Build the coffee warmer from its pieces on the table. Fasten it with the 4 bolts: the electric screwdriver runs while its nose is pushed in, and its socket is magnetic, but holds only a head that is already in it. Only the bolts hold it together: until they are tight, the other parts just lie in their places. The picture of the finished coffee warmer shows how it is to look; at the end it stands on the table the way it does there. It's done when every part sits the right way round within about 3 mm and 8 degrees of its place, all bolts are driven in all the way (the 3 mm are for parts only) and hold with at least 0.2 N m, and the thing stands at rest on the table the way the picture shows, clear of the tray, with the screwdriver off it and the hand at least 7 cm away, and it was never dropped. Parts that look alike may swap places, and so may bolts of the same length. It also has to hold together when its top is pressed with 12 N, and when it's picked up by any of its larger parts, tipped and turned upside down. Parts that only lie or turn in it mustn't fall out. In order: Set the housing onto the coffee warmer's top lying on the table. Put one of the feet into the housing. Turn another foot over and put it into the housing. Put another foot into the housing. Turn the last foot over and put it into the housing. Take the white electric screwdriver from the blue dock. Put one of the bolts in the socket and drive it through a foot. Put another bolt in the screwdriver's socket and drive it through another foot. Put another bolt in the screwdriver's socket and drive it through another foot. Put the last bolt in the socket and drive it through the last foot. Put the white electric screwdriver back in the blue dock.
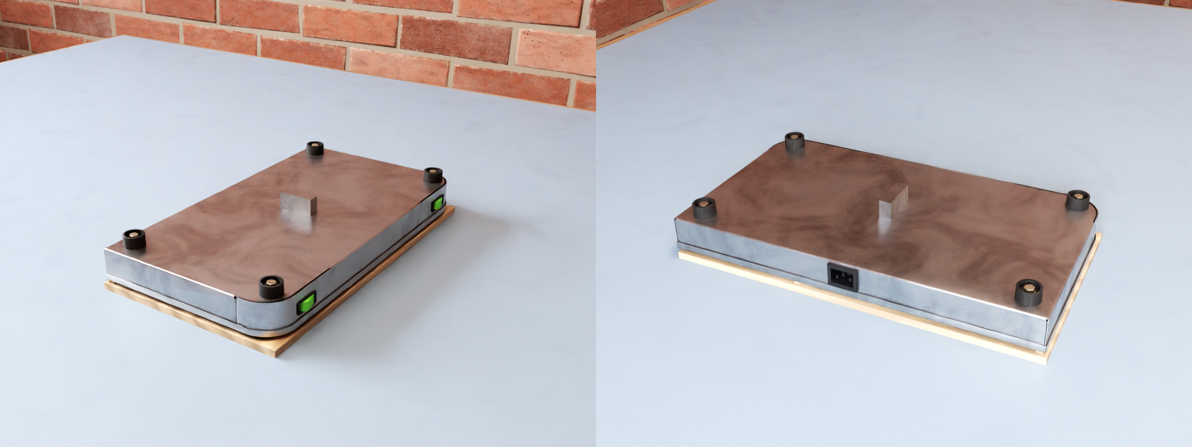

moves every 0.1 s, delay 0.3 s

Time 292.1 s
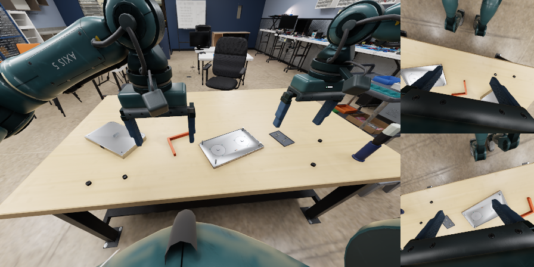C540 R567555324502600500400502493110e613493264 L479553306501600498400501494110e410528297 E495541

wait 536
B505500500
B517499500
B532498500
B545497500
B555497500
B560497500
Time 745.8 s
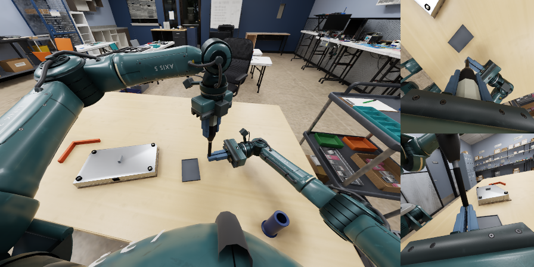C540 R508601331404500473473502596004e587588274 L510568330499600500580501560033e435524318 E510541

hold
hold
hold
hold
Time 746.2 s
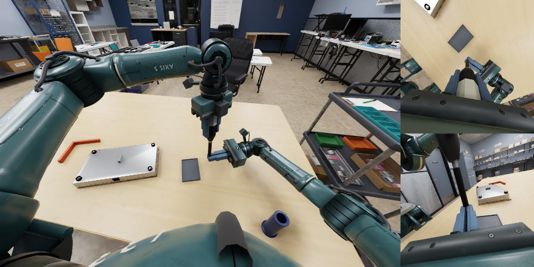C540 R508601331404501473473502596004e587588274 L510568330499600500580500560033e435524318 E510541

hold
hold
hold
hold
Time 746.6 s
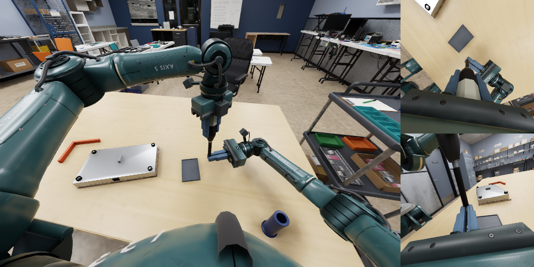C540 R508601331404501473473502596004e587587275 L510568330499600501580500560033e435524318 E510541

hold
hold
hold
hold
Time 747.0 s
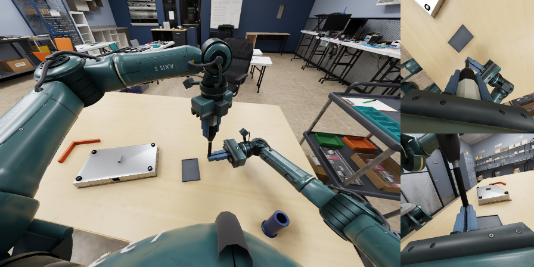C540 R508601331404500473473502596004e587588275 L510568330499600500580501560033e435524318 E510541

hold
hold
hold
L499504499500501501500
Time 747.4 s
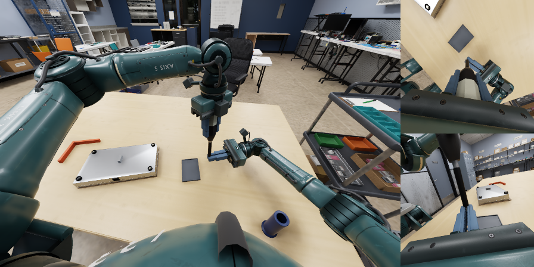C540 R508601331404500473473502596004e587588274 L510568330499600500580501560033e435524318 E510541

hold
hold
hold
R500498500500500501515
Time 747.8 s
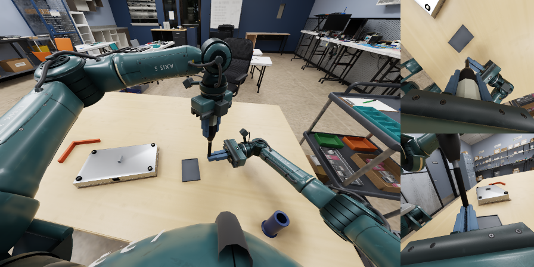C540 R508601331404500473473502596004e587587275 L510568330499600501580500560033e435524318 E510541

R500498499500500501509 L500500500
L500495499
L500493499
hold
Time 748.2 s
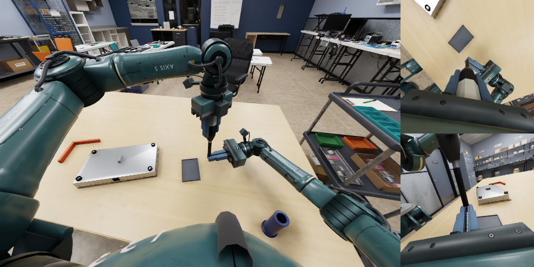C540 R508600331404500473473502596017e587588274 L510568330498600501580501560033e435524318 E510541

hold
hold
R503501501 L500495500
R508500502500500499504 L499490499
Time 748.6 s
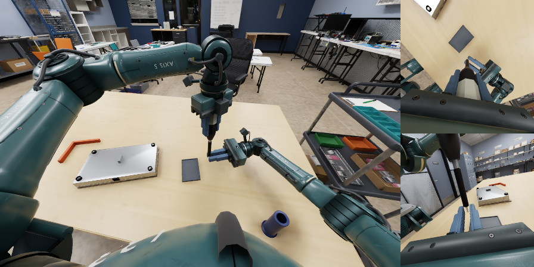C540 R508600331404499473473502596013e587588274 L510567330498600500581501559033e435523318 E510541

R518499504500500498500 L490489499500498500500
R528500505501500496507 L478491498500495500500
R537499502504499489500 L464497496500492500500
R544497496506499481506 L454502495500490500500
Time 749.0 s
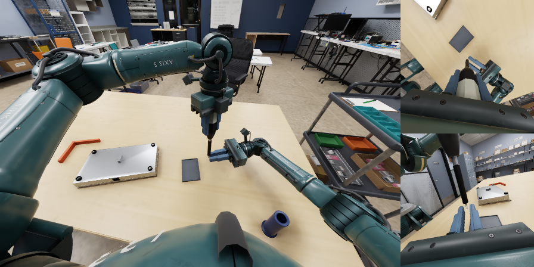C540 R511600332404501473473502596017e589587275 L508564330498600501580501560033e433522317 E510541

R549494493507499477500 L448504494500489500500
R552494492508499475506 L446505494499488500500
R552493492508498475500 L446505495499488501500
R552493492508498475505 L446505495500488501500e454505473
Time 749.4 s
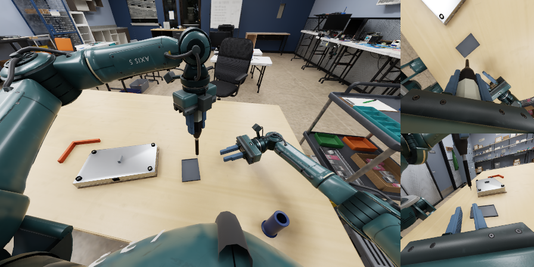C540 R527599332406521473472502596026e602578272 L493564328499600501573500569033e416524313 E510541

R553493493508499475500 L447505495500489501500
R555492493508499475506 L447505495500489500500
R555492494507498475500 L447505495500488500500
R555492494507498475506 L447504495500488500500
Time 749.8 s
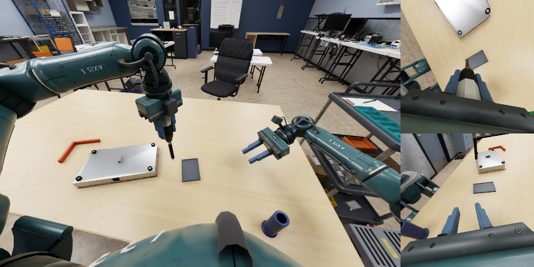C540 R549596328421556475471501596037e615565266 L470567327498600501559501580033e396527302 E510541

R554492493507499475500e516474485 L447504495499489501500
R554491492508499475505 L448504496499489501500
R554490493508499475500 L447505496500488500500
R555489493507498475505 L446506495500488500500
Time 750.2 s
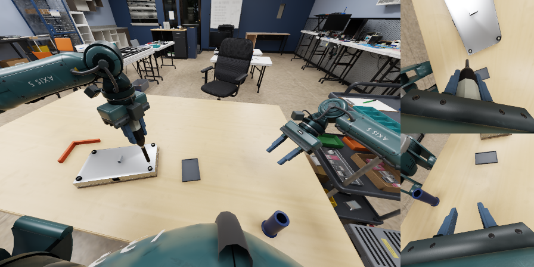C540 R572592326447583482470501595049e623554260 L448569325499600500545500589033e381531286 E510541

R552489494507499477500 L446506494500489501500
R546490495506499480500 L447505494500489501500
R535493496505499485500 L448504494500488500500
R523496498503499490500 L447503495500488500500
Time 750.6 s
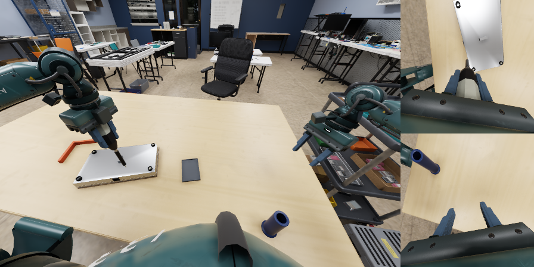C540 R595588323480598492469501595059e628547252 L425572323499600499529501596033e371536268 E510541

R512498499501500494500 L448504495500489501500
R504499500500500497504 L448504495500489501500e496508474
Re500498500 L454506495500490500500
L461508496500491500500e499505483
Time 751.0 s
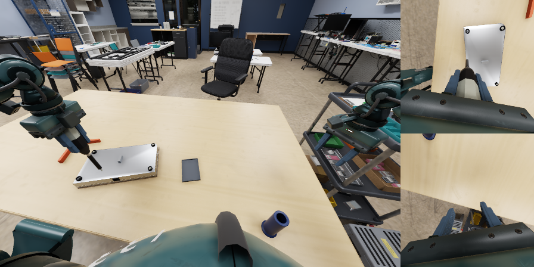C540 R608585321499600498468502595059e630545249 L403574321499600499513501599033e368539254 E510541

R500500500500500501497 L475510498500494501500
L489512500
L499507501
L501503500
